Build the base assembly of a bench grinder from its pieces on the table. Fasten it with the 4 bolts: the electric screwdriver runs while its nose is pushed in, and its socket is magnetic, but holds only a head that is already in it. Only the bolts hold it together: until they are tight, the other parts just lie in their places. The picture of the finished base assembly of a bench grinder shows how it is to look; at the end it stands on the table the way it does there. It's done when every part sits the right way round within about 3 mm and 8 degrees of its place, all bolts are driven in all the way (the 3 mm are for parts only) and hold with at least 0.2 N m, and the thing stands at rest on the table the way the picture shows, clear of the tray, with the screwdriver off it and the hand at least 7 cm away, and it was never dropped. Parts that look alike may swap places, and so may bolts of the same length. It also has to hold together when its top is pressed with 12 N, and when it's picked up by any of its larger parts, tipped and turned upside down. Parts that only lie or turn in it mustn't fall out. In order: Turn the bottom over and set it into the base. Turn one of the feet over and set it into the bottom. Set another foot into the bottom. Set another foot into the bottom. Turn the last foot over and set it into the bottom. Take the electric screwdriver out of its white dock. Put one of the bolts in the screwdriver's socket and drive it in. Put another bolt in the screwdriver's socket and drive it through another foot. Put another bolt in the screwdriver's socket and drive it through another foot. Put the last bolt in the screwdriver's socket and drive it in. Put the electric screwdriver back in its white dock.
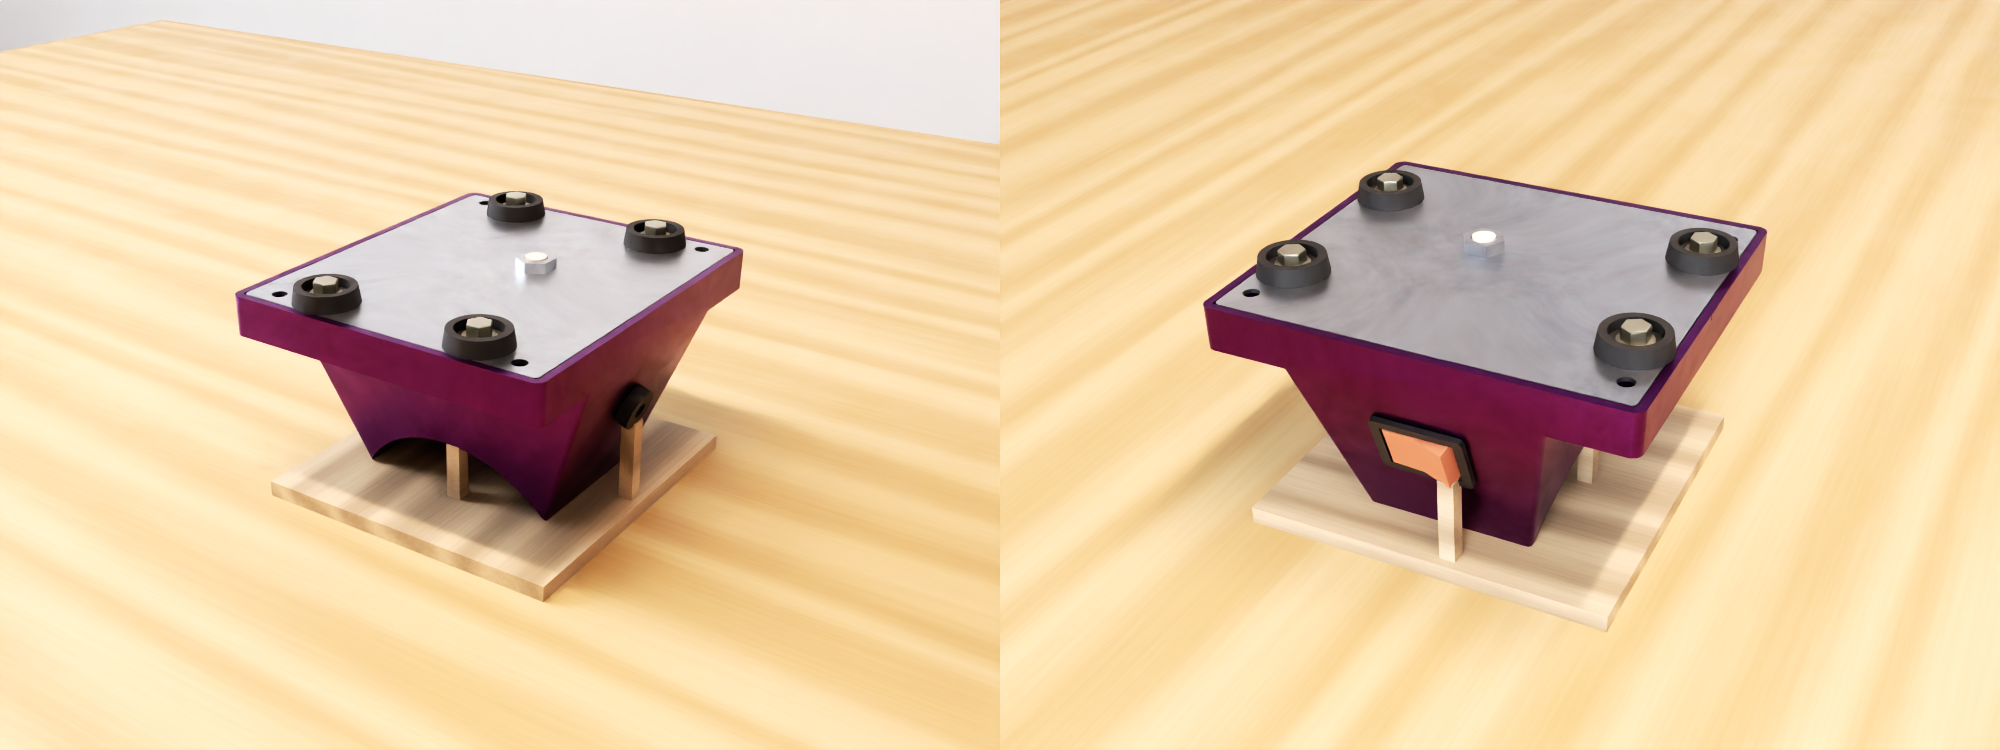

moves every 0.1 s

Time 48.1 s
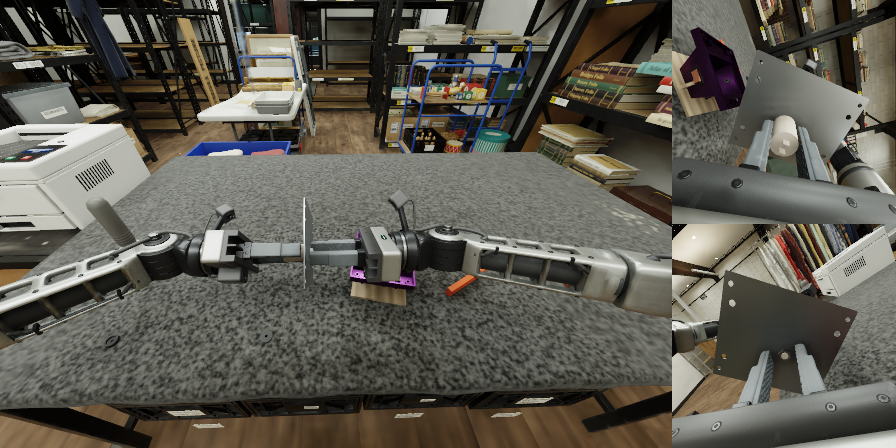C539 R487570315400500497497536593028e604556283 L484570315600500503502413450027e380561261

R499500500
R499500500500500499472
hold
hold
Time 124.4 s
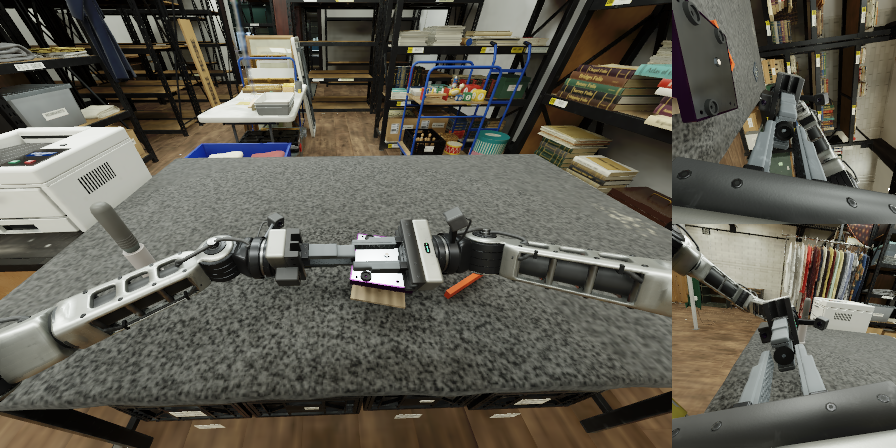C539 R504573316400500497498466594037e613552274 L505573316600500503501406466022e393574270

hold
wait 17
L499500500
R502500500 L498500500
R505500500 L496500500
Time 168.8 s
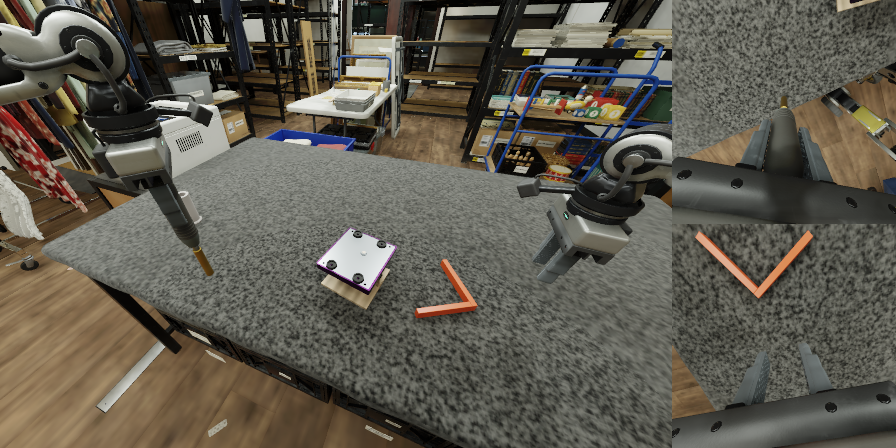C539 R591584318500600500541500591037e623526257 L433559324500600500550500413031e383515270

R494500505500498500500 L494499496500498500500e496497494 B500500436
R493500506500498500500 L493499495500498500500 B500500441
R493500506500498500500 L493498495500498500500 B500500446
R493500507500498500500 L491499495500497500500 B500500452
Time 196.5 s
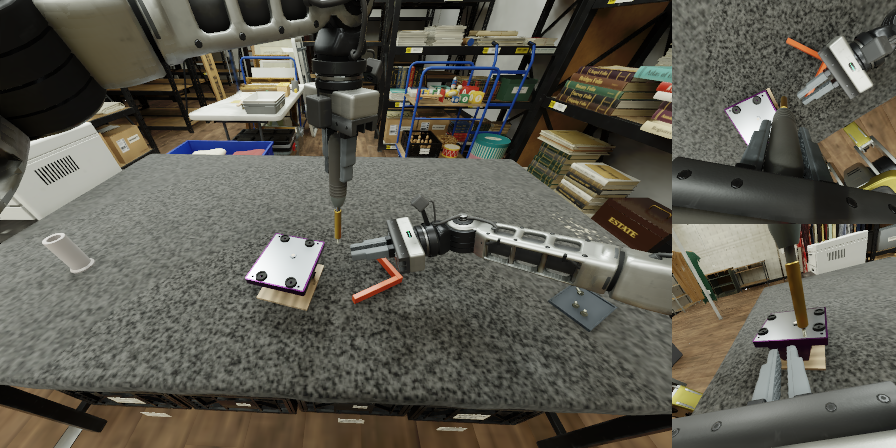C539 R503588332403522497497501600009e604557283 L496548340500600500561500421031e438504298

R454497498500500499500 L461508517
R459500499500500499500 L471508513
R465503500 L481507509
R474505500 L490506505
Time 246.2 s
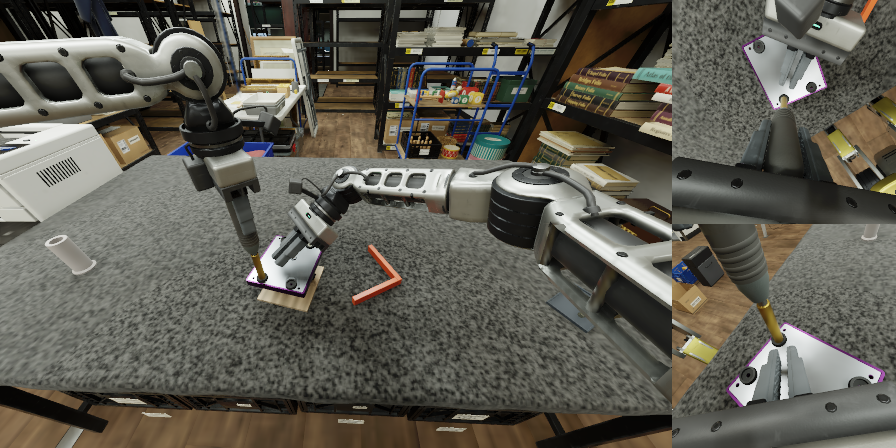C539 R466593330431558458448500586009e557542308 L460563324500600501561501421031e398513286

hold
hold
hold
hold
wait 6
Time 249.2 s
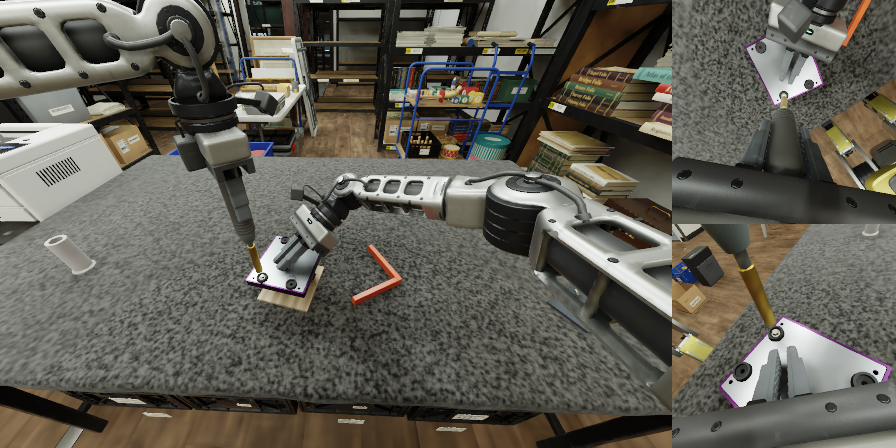C539 R467596330430558458448500586009e556544307 L460556323500600500561500421031e399510286

R504492502
R506486503
R512486501501499499500
R520489499502499497500
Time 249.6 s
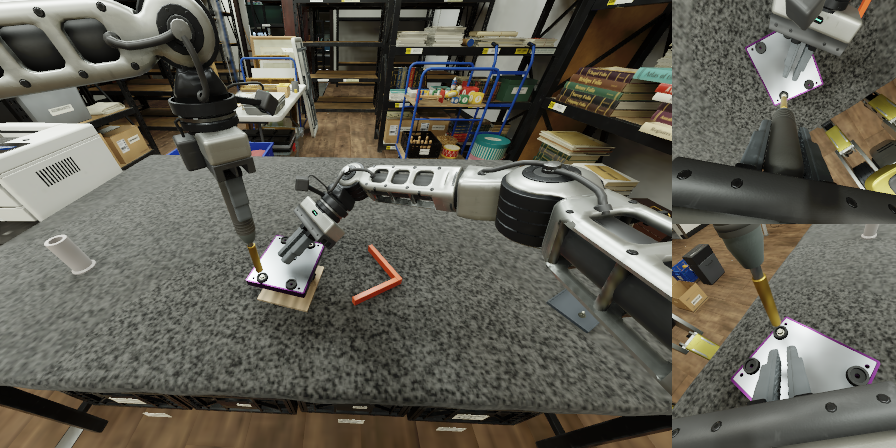C539 R471591331432560458448500585009e560541307 L460556323500600500561500421031e399510286

R531496498503500496500
R540501497504500495500
R547505496504499494500
R551507496505499493500e536486490
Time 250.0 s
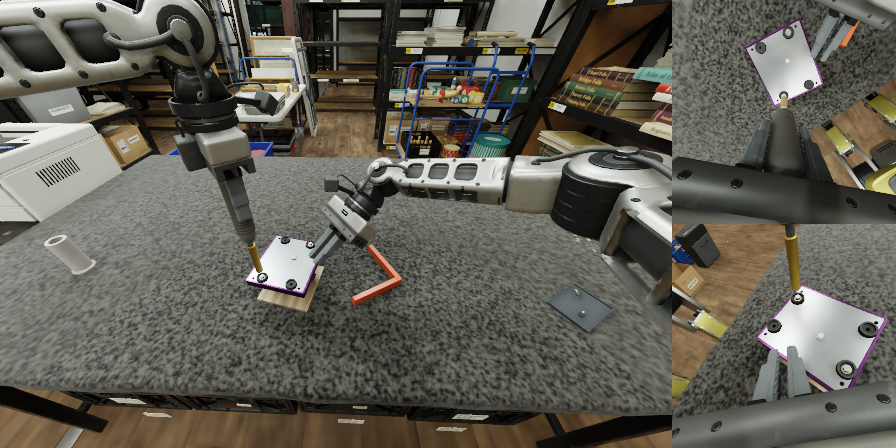C539 R489592329437567462447499585009e574536305 L460556323500600500561500421031e399510286

R552508495505499493500
R553509494505499493500
R554510494505499492500
R554508495505499492500e531489482
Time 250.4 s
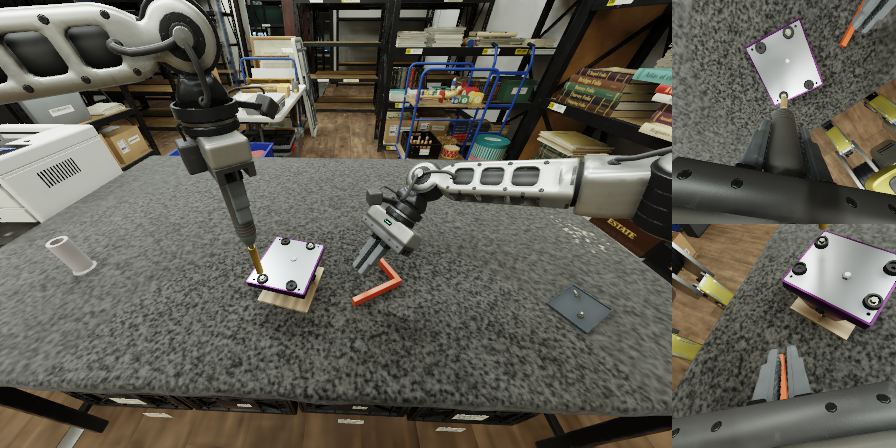C539 R512597327445577467447498584009e590532298 L460557323500600500561500421031e399511286

R554508496505499492500
R554508496504499493500
R554508495504499493500
R554508495505499492500e524493477
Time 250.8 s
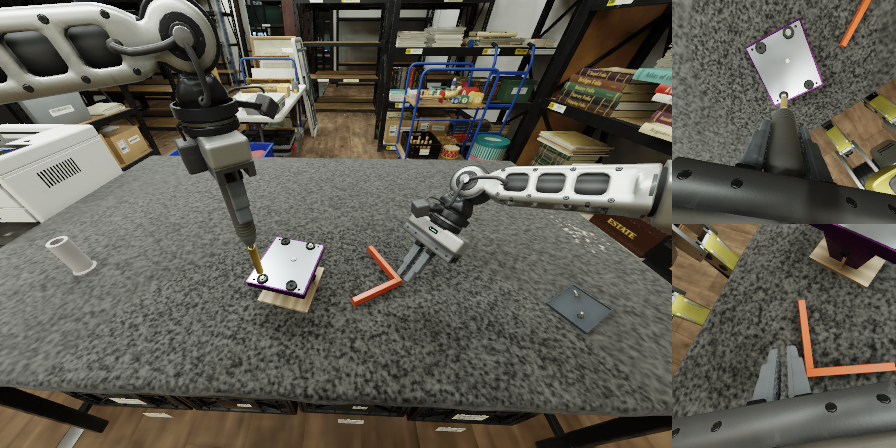C539 R536600325454584473445497584009e603529289 L460557323500600500561500421031e399510286

R554508495505499492500 Le501499498
R554507496505499492500
R554507496505499492500
R554508495504499492500
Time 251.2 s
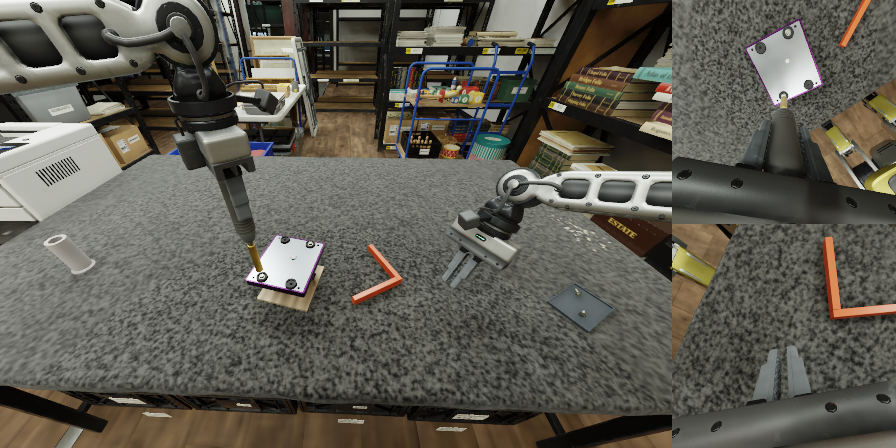C539 R560602323465591479444498583009e612527278 L460555323500600500561500421031e399509285

R553507496504499493500
R552507496505499493500
R553508495505499492500
R554508494505499492500
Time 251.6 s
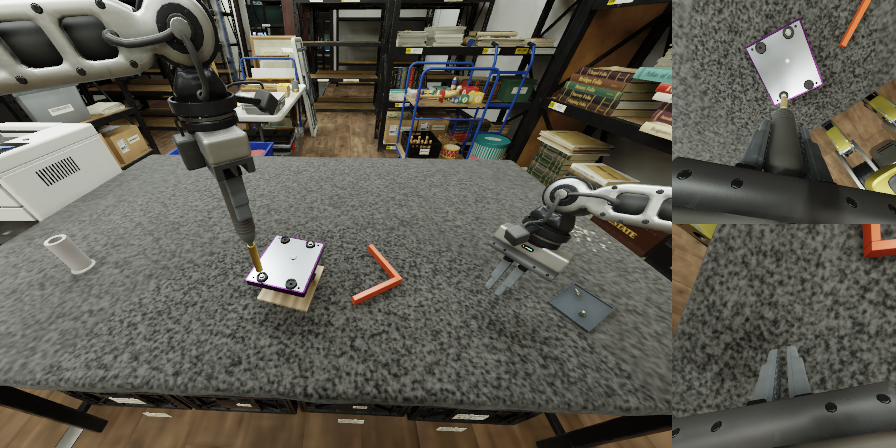C539 R583605321475596485443498582009e620529266 L460556323500600500561500421031e399509285

R554508495505499492500
R554508496504499492500
R553507497504499492500
R554507497505499492500
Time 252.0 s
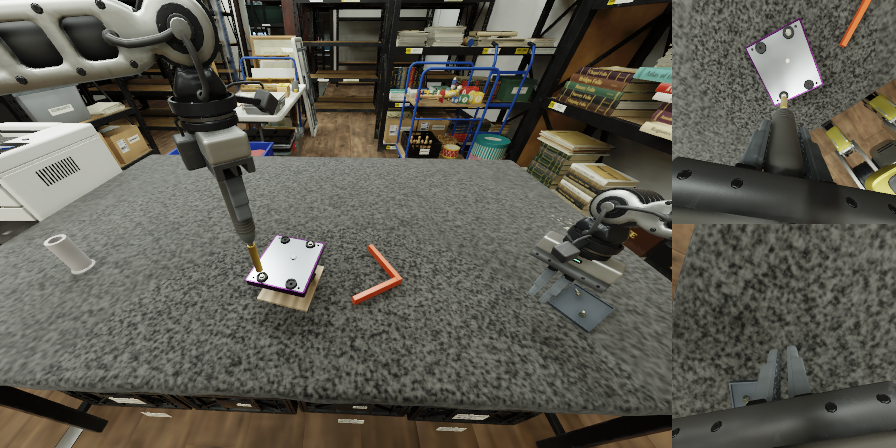C539 R607609319486599492441499581009e624531257 L460556323500600500561500421031e399509285

R554507496505499492500
R553506496505499492500
R546505496504499493500
R537504497503499494500
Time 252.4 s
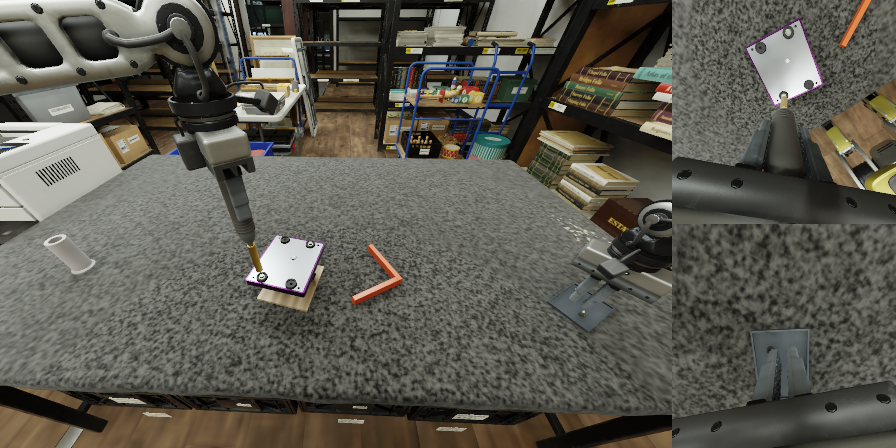C539 R628611317497600498440500580009e626533250 L460556323500600500561500421031e399509285

R524503499502500496500
R513502499501500498500
R505501499501500499500
R502500500
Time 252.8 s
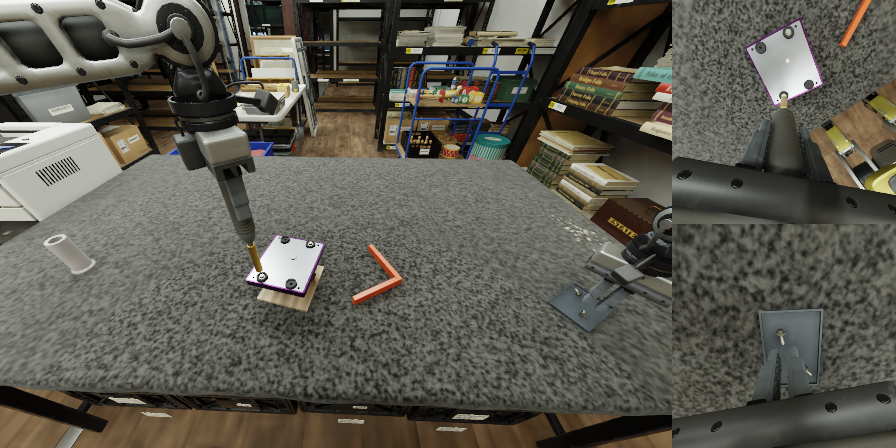C539 R633612317500600500440500580009e626534249 L460556323500600500561500421031e399509285

hold
hold
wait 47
R499501500
R498504498
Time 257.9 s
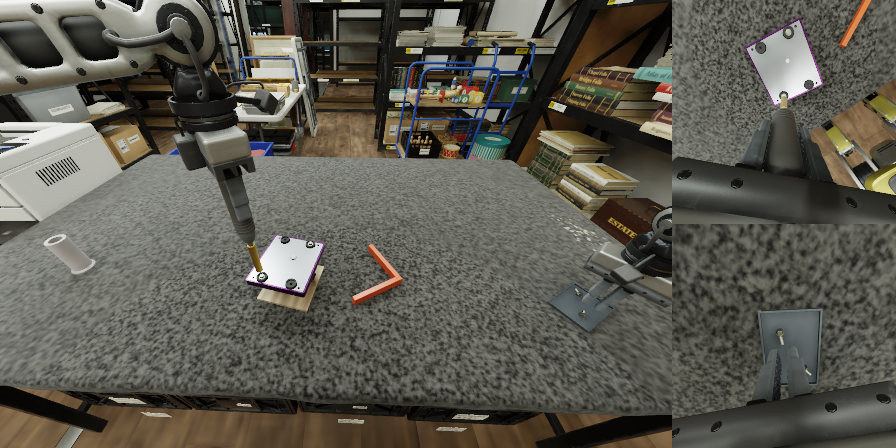C539 R633612317500600500440500580009e626534249 L460556323500600500561500421031e399509285

R497507497
R497510497500501500500
R497511498
R499510499
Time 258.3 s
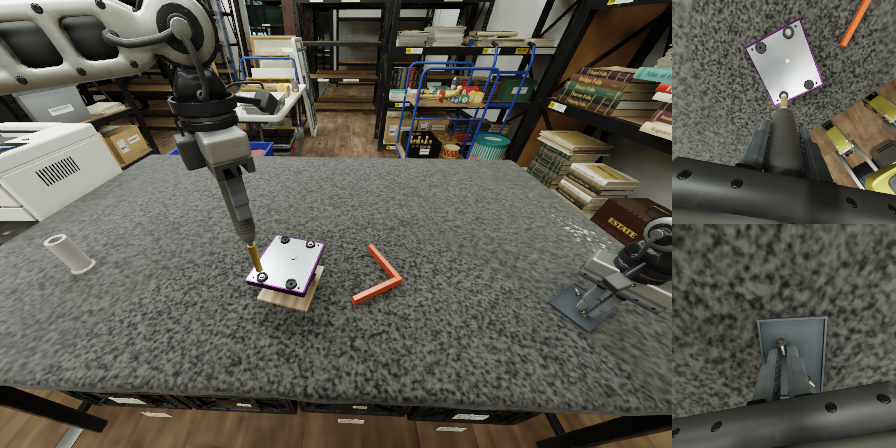C539 R632616316500600500440500580009e626534249 L460556323500600500561500421031e399509285

R500507500
R500504500
R500502500
hold
hold
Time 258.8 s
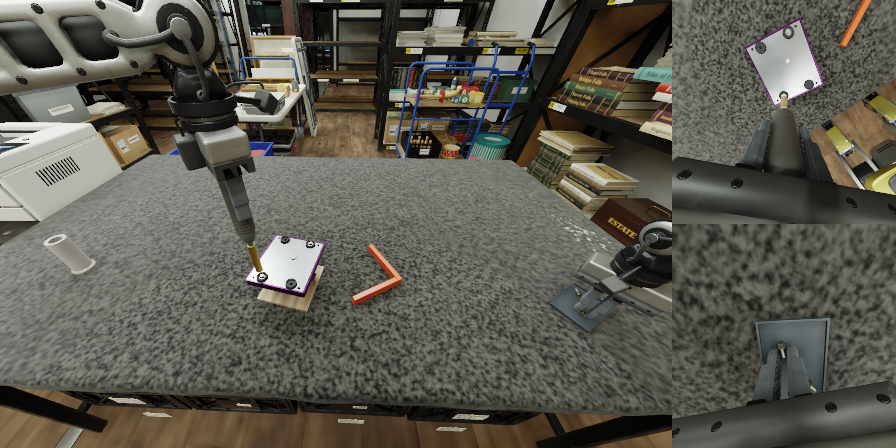C539 R632618316500600500440500580009e626535250 L460556323500600500561500421031e399509285

R500500500500500500491
hold
hold
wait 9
L501499500
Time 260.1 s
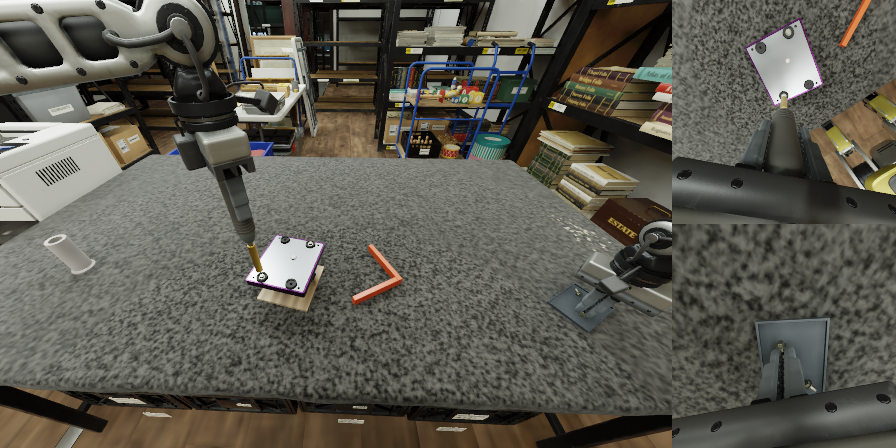C539 R632618316500600500440500580004e626535250 L460556323500600500561500421031e399509285

R500499500 L505497501
R500497500 L512496502
R499493500 L524494503
R496491500500500501500 L535492504
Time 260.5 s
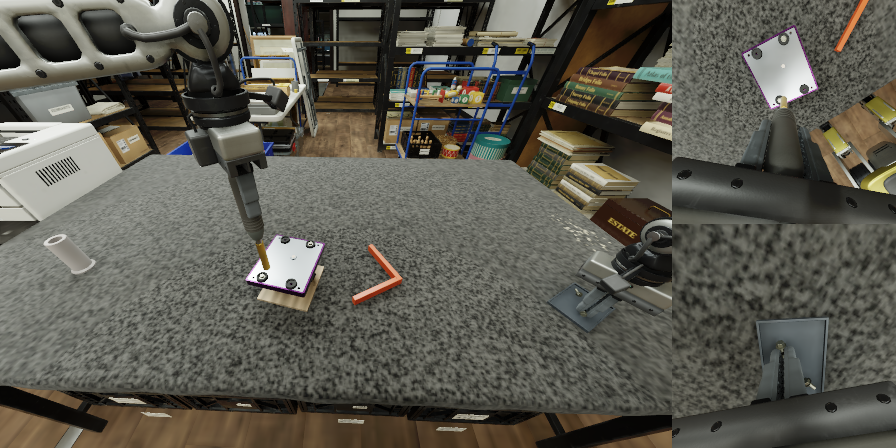C539 R632616316500600500440500580004e626535249 L465554324500600500561500421031e404508288

R488489501500501504500 L544489506
R478488503500503508500 L548488507
R465490506499504512500 L550487508
R453493507499505515500 L551487508
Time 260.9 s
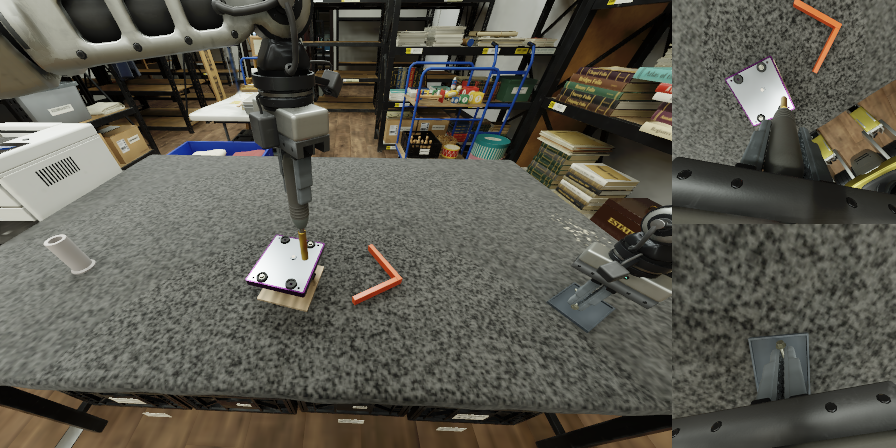C539 R622612317489599500444494582004e626534249 L485550327499600500561500421031e422504295

R446493508499506518500 L550488508
R444492508499506519500 L547490508
R444491508498506519500 L542492507
R444490508498506519500 L535495505
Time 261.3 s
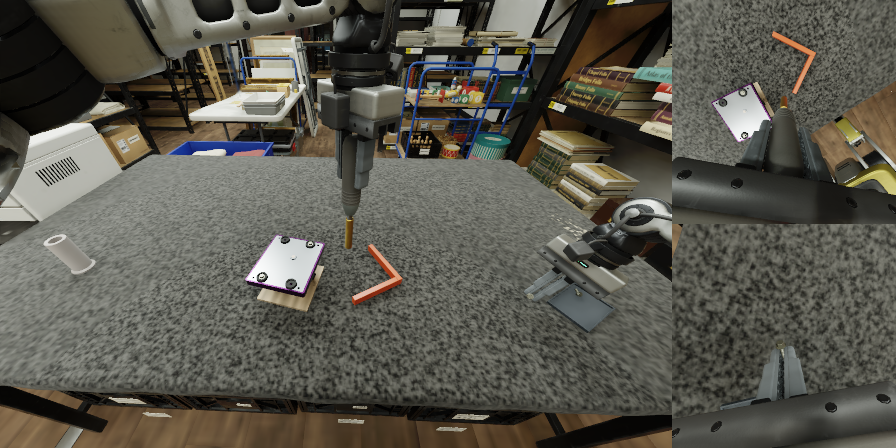C539 R598608321463593500455482587004e625534253 L506546330499600500561500421031e443503297

R443489507498505519500e496498512 L524500503
R443489507497505519500 L513504502
R443490508497505519500 L505505501
R444492508497505519500 L502504501
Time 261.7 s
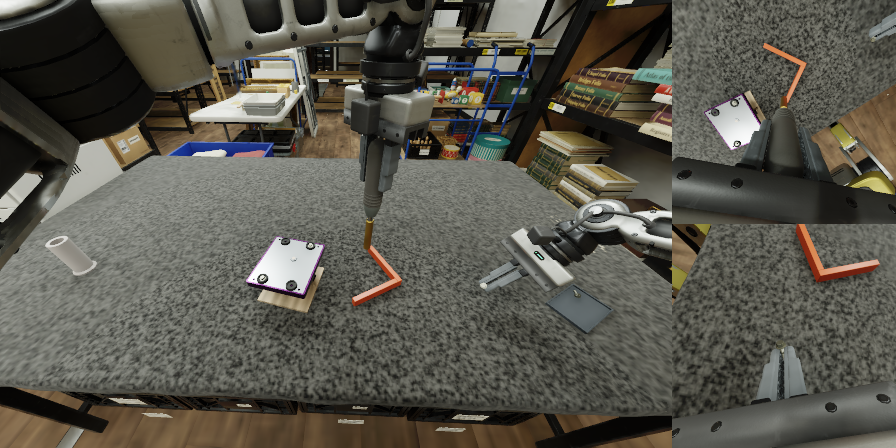C539 R574605324438579500468475591004e623536259 L513548331500600500561500421031e451505298

R445491508496505519500e493504518 L500502500
R445490507496505519500
R445489507496504519500 L499499500
R446490507495504519500
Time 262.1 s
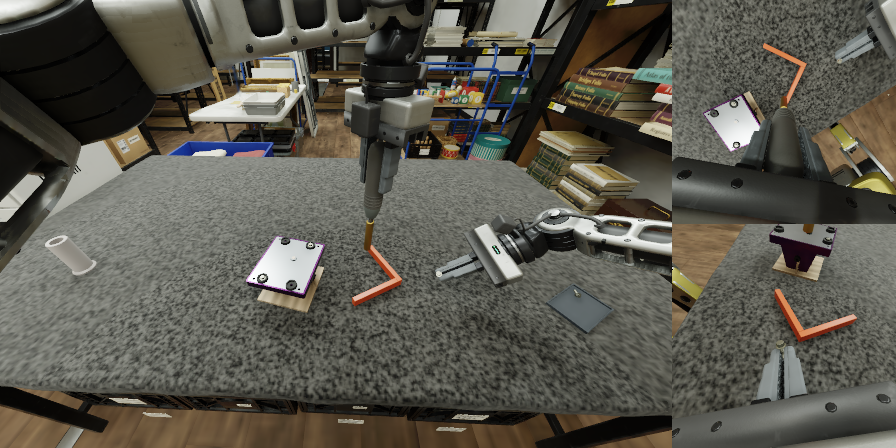C539 R549601327419558501482474595004e620538267 L513549331500600500561500421031e451505298

R446489508495503519500e487512522
R445488508495503518500
R448489508496503517500
R454491507496502516500
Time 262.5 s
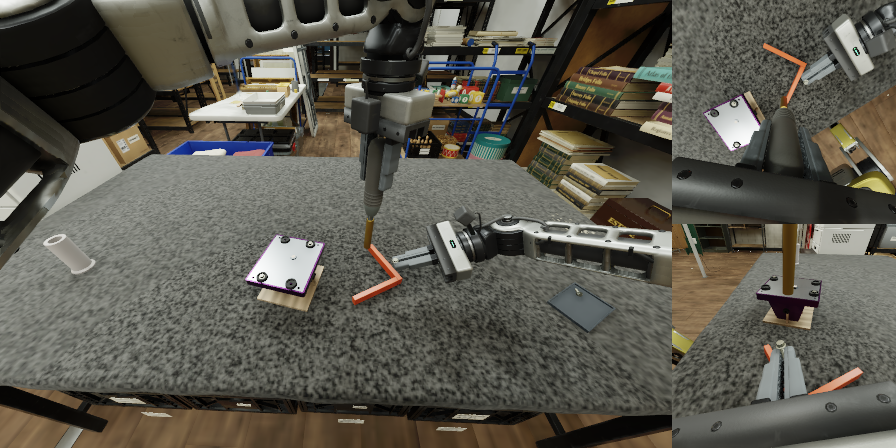C539 R526595331406535501493478597004e613544276 L513547331500600500561500421031e451504297

R465494506496502513500
R475495504497501509500
R487497502499501505500
R495499501
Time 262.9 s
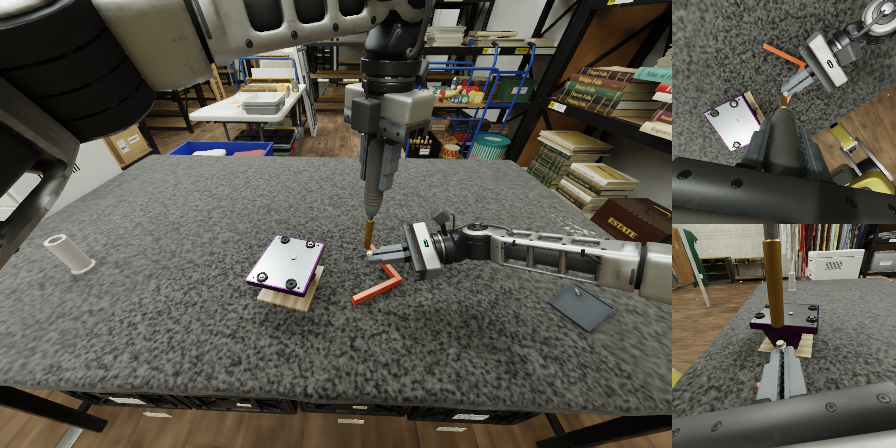C539 R514593333402521501497482598004e608550281 L513547331500600500561500421031e451504297

hold
hold
hold
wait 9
L502502501
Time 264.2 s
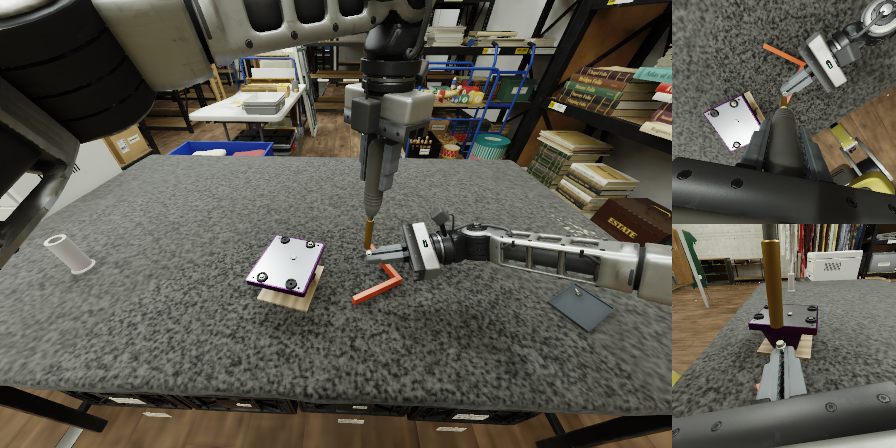C539 R514593333402521502498481598004e608551281 L513548332500600500561500421031e451504298

L504505502
L504507502
L503507502
R500499500 L501506501
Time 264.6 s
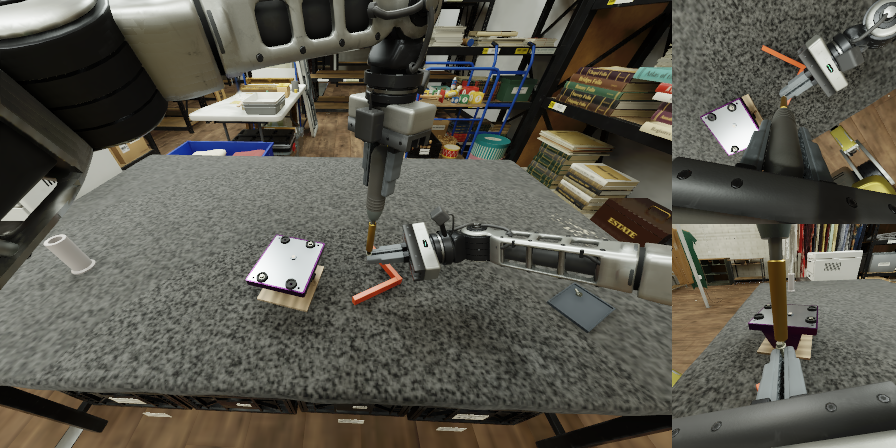C539 R514593333402521502498481598004e608551281 L515551332500600500561500421031e452506298

L500504500
L500502499
L500501499
L500501499
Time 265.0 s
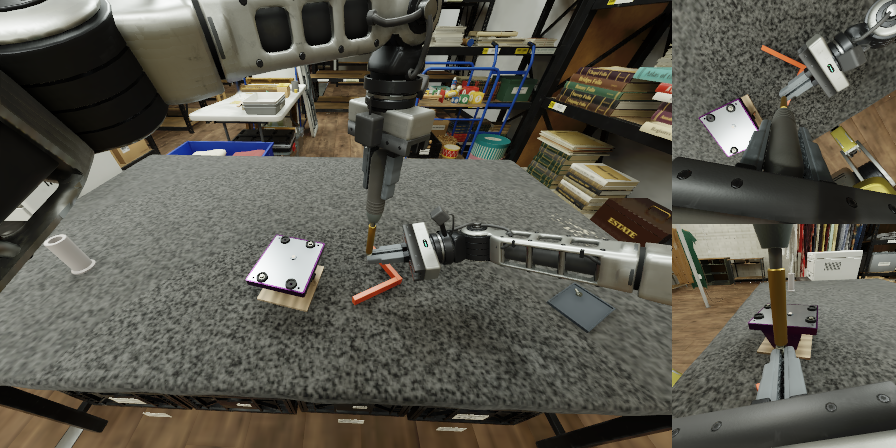C539 R514593333402521502498481598004e608551281 L515552332500600500561500421031e452507298

L499501498
L500500498
L500499498e500497498
R500499500499500501500e499497502
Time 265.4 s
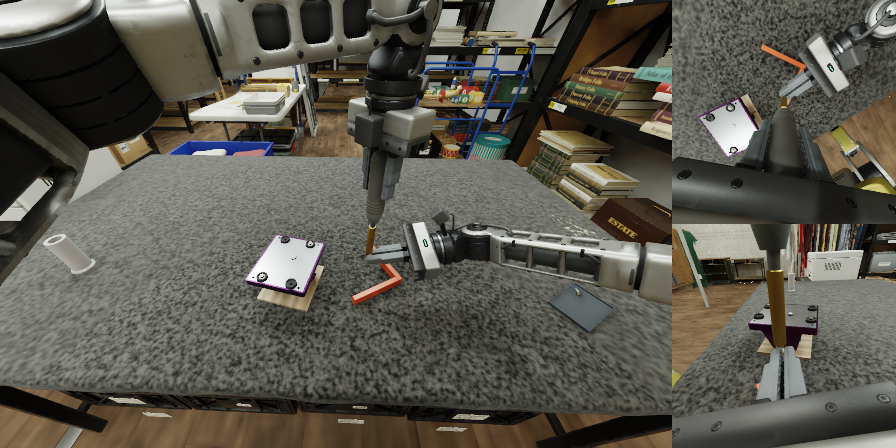C539 R514593333402521501498482598004e608550281 L515552332500600501561501421031e451506298

R500499500497500501500 L500500499
R499499500494500500500
R499500499491500500500 L500501500
R500499499490500500500
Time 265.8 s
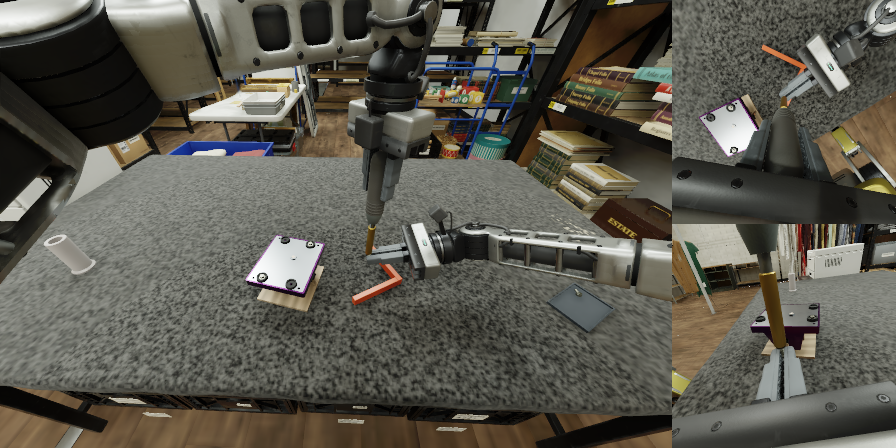C539 R514593333402520499498492600004e607549282 L515553332499600501561501421031e451506298

R500499499491500500500 L501500501
R500500499494500500500 L500500501
R500500499496500500500 L500501500
L500502500
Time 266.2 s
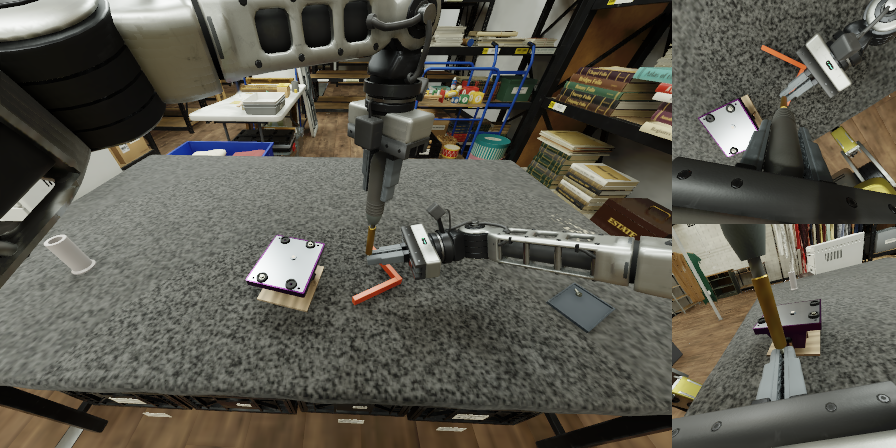C539 R514593332402521498498501600004e607549283 L515553332500600500561501421031e452506298

L500502500
L500503500
L500503499
hold
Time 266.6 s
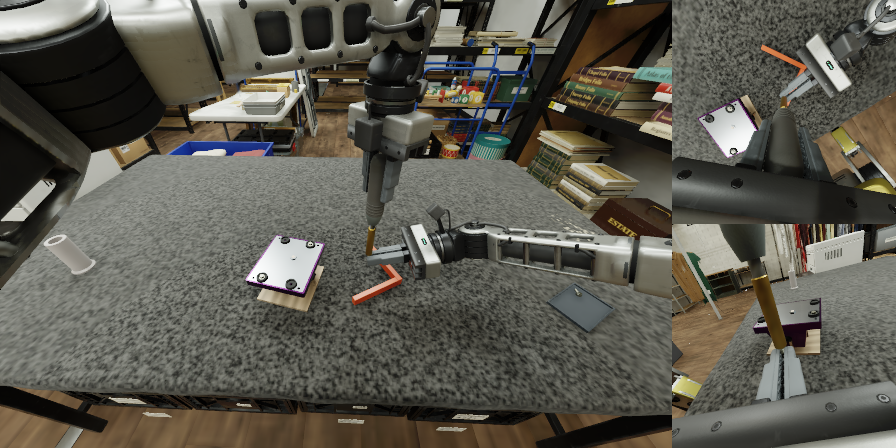C539 R514593332402521498498500600004e607549283 L515553332500600501561501421031e452506298

hold
hold
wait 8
R500499500500500500520
L500501500
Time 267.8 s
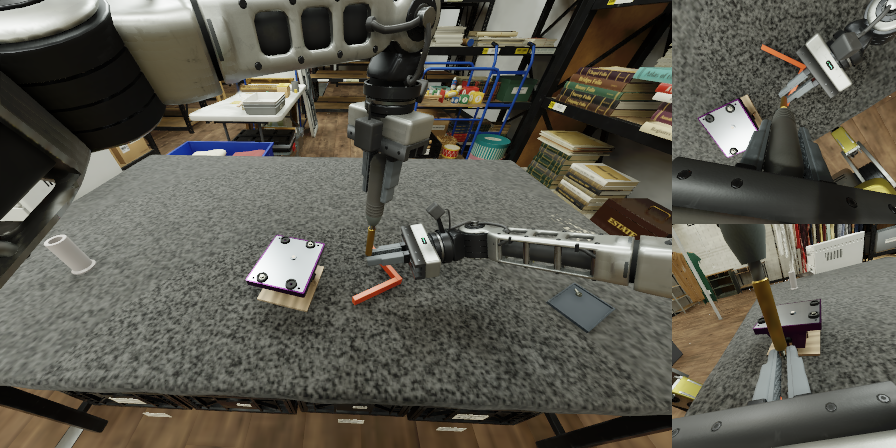C539 R514592332402521498498500600023e607549283 L515554332500600500561500421031e452507298

hold
L500497500
hold
hold
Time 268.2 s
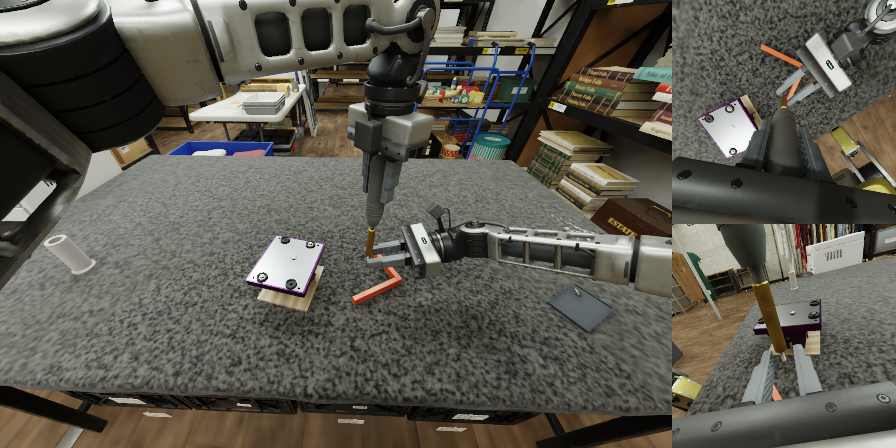C539 R514593332402521498498500600024e607549283 L515554332500600500561500421031e452506298

hold
hold
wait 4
R501499500 L500497500
R503499499 L500495500
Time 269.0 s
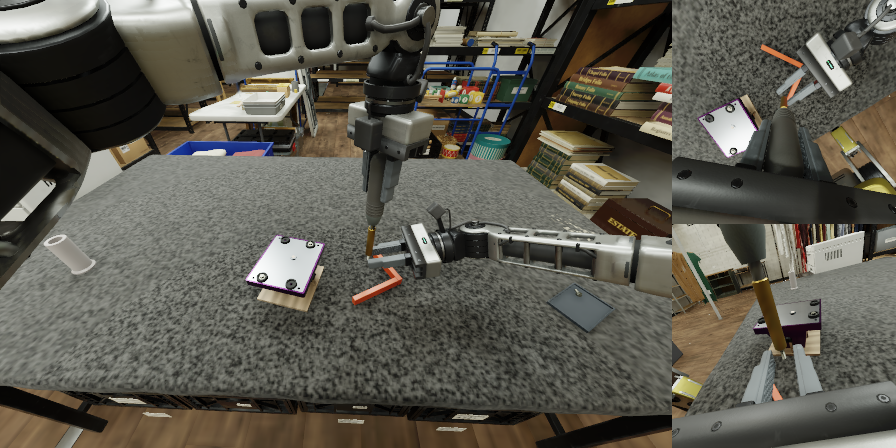C539 R514593332402521498498500600024e607549283 L515553332500600500561500421031e452506298

R507498499 L500492499
R509498500 L499489500
R505497500 L493488503
R498496500500500500486 L484490507
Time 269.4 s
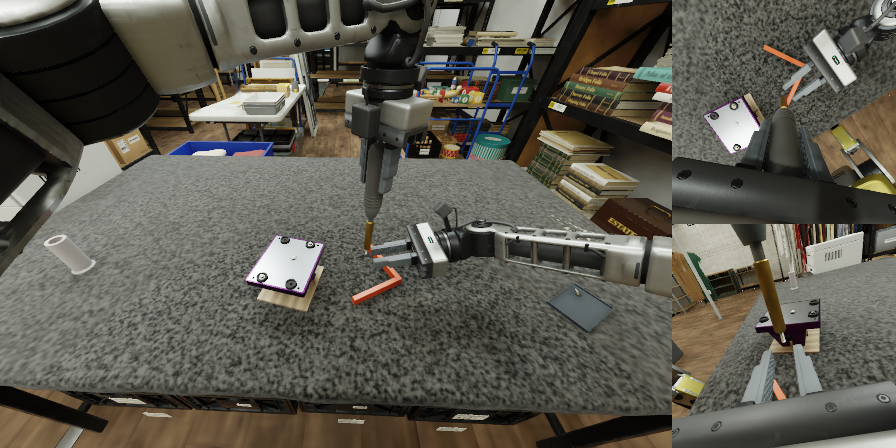C539 R517592332402521498498500600021e608548281 L513549333500600500561500421031e451505298

R484496499 L472495511
R470496499500500499500 L463499514
R459497498e484499517 L456502517
R453496498500500499500 L453503519
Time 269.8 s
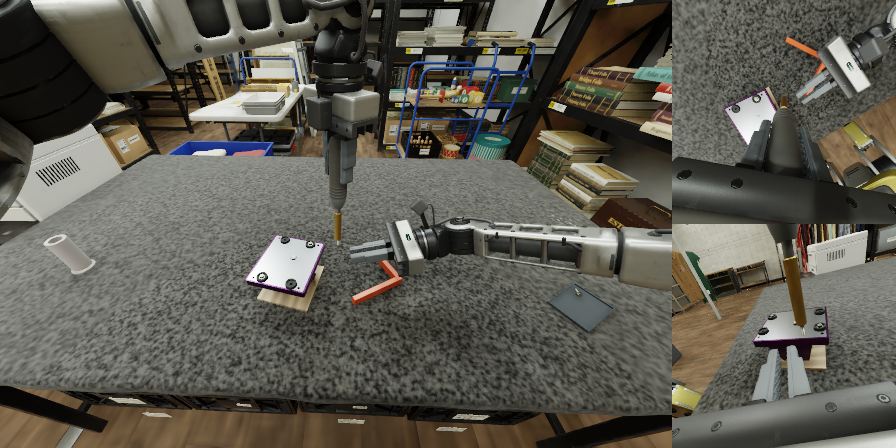C539 R503590332402522497497500600009e604548286 L496549340500600500561500421031e440505298

R452497498500500498500 L453503520
R454497498 L454502519
R459500498500500499500 L455503518
R466504498 L457504517
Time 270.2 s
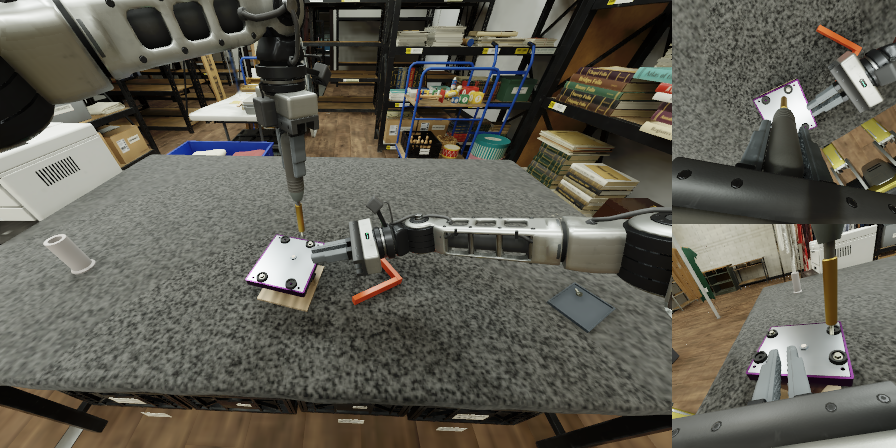C539 R483589331403524497497501600009e593549294 L476550348500600500561500421031e427507298

R475506499 L465506514
R484507500 L475507509
R491506500 L487507504
R494504499 L495506501
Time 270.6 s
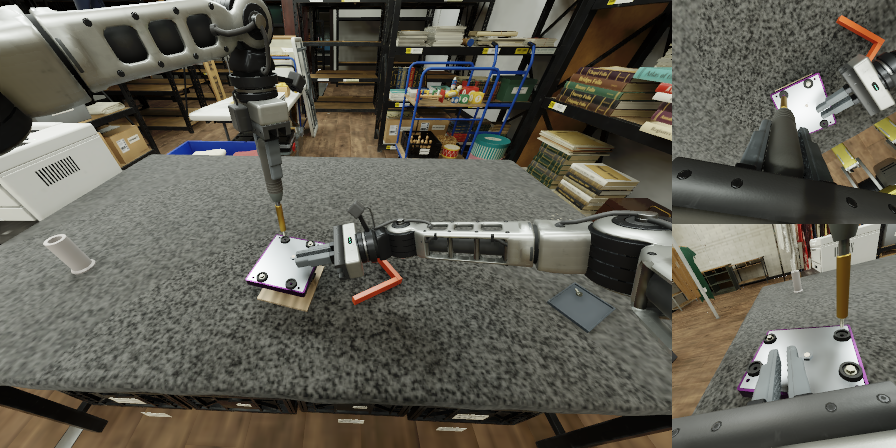C539 R477592330403524497497501600009e588552297 L467554351500600500561500421031e421510297

L499504500
R499500500 L499502500
hold
hold
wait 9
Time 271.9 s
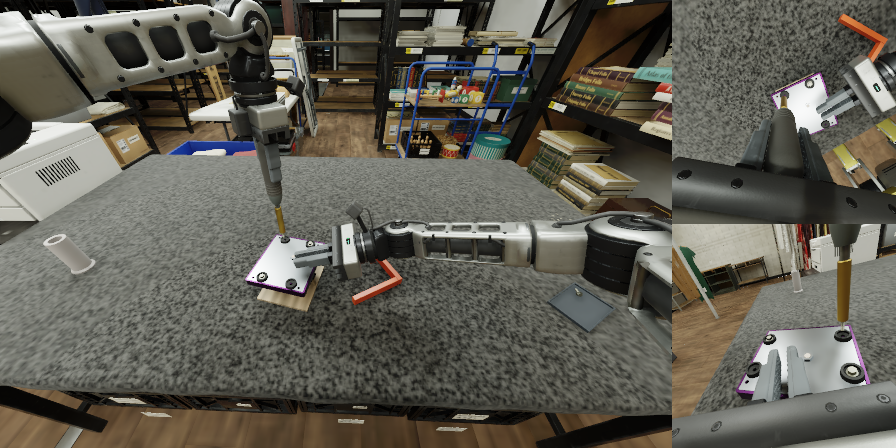C539 R476592331403524497497500600009e587552297 L466555351500600500561500421031e420511297

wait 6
L501502500
L502504500
L502504500
L501503499
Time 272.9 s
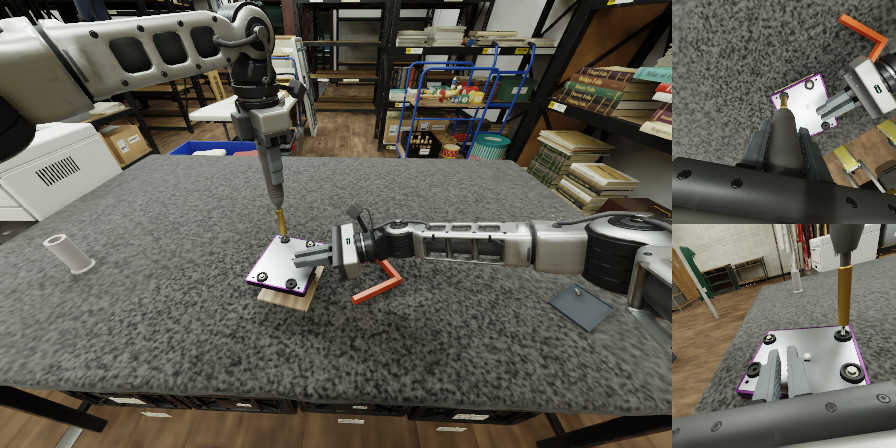C539 R476592331403524497497501600009e587552297 L467556351500600500561500421031e420511297

L500502499
L499501500
hold
L500501500
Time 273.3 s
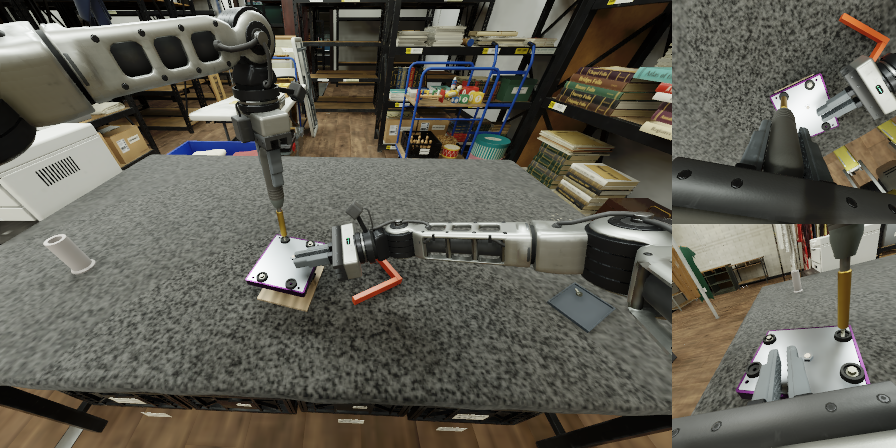C539 R476592331403524497497501600009e587552297 L467557351500600500561500421031e420512297

L500501500
L500502500
L500502500
L500502500
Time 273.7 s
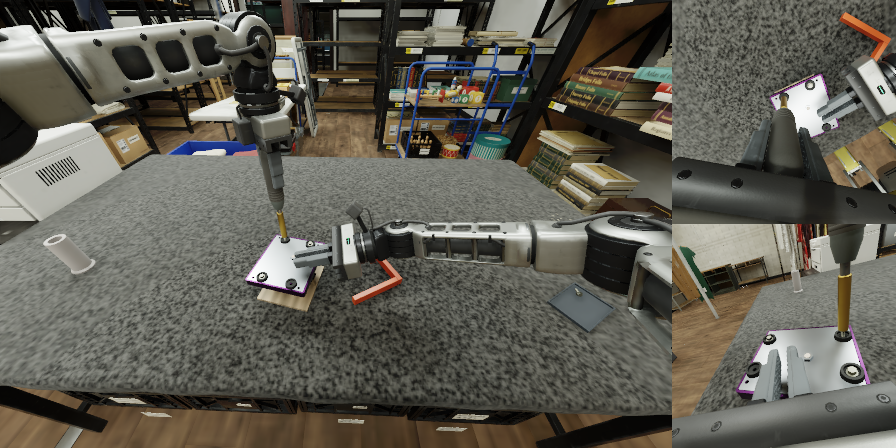C539 R476592331403524497497501600009e587552297 L467559351500600500561500421031e420512297

L500501500
L500500499
hold
hold
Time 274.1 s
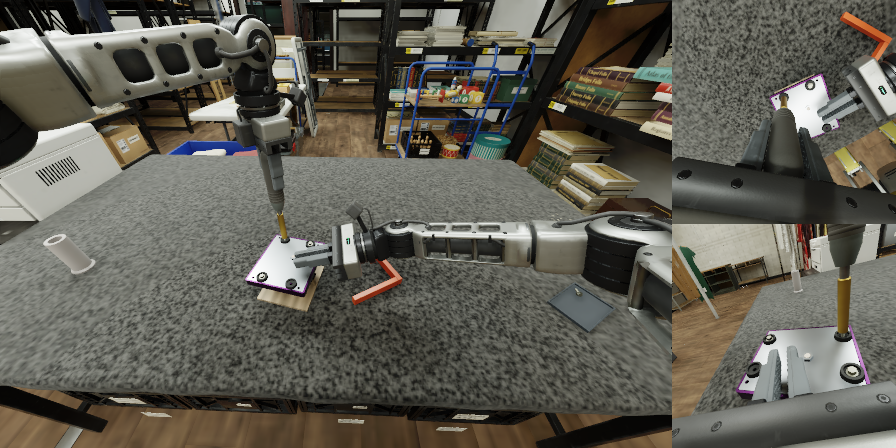C539 R476592331403524497497501600009e587552297 L467559351500600500561500421031e419513297

L500499500
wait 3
L500500500
L500501500
L500502500
L500503500
L500505500
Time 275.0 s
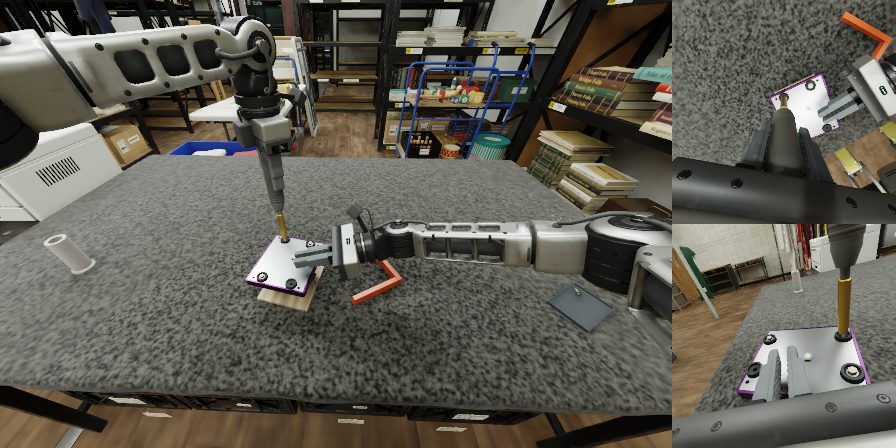C539 R476592331403524497497500600009e587552297 L467560351500600500561500421031e419513298

R500501500 L500506500
L500506500
L499506500
L499506500
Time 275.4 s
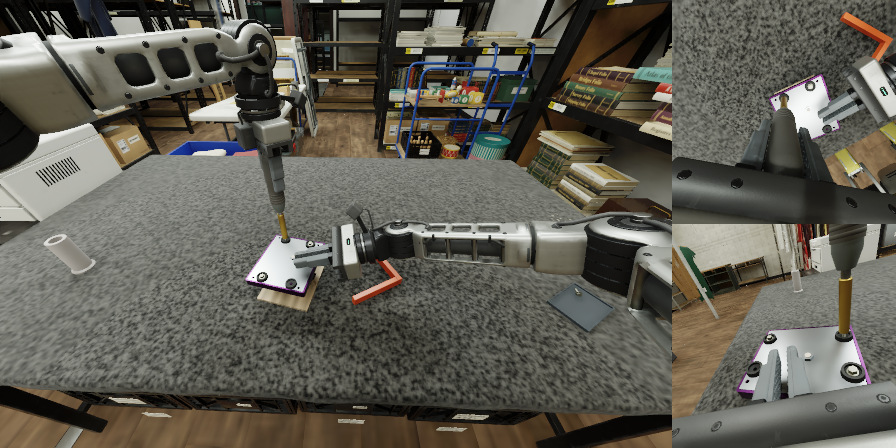C539 R476592331403524497497500600009e587553297 L467560351500600501561501421031e419513298

L499506500499500500500
hold
hold
hold
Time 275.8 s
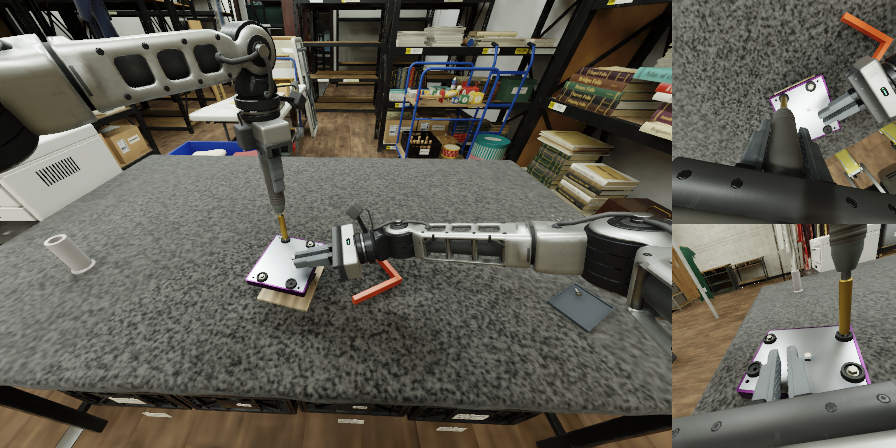C539 R476592331403524497497500600009e587553297 L467561352500600501561500421031e419513298

L500506500
hold
hold
L500506500
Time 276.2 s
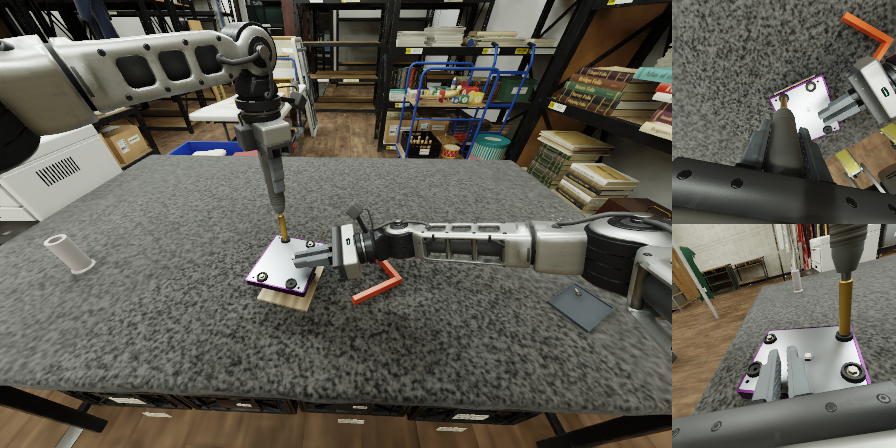C539 R476592331403524497497500600009e587553297 L467561352500600501561500421031e419513298

hold
L500506500
L500506499
L500507499
